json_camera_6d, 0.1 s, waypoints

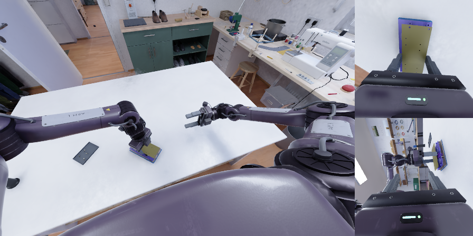R 53 17 604, -95 26 -20, -1 59 81, 78. L -175 157 646, 0 59 81, 44 -72 53, 63. Base. Camera 666, 0 -59 -81
{"right": {"position": [0.053, 0.017, 0.604], "rotation": [-0.325, -0.763, 0.559, -0.007, 0.593, 0.805], "gripper": 0.078}, "left": {"position": [-0.175, 0.157, 0.646], "rotation": [-0.897, -0.356, 0.263, 0.443, -0.724, 0.529], "gripper": 0.063}, "base": [0.000, 0.000, 0.000]}

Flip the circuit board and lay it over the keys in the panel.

{"right": {"position": [0.052, 0.018, 0.604], "rotation": [-0.326, -0.758, 0.564, -0.002, 0.598, 0.802], "gripper": 0.078}, "left": {"position": [-0.181, 0.158, 0.654], "rotation": [-0.893, -0.359, 0.271, 0.450, -0.724, 0.523], "gripper": 0.058}, "base": [0.000, 0.000, 0.000]}
